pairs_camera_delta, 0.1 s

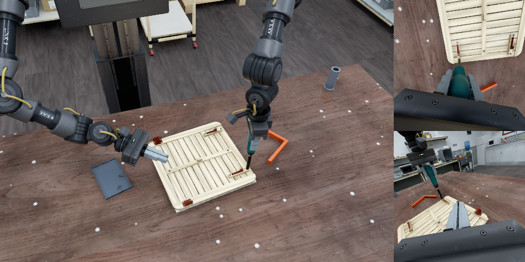R -104 85 1072, 93 36 -1, -28 71 -65, 2. L 179 35 1096, -1 67 74, -6 -74 67, 34. Base. Camera 1007, 1 -67 -74

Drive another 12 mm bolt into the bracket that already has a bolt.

R: position x=+0 y=+0 z=+0 grip=+1 | L: position x=+0 y=+0 z=+0 rotation rx=+0.0 ry=-1.2 rz=-1.3 grip=-34 | base forward=+0 left=+0 turn_left=+0.0
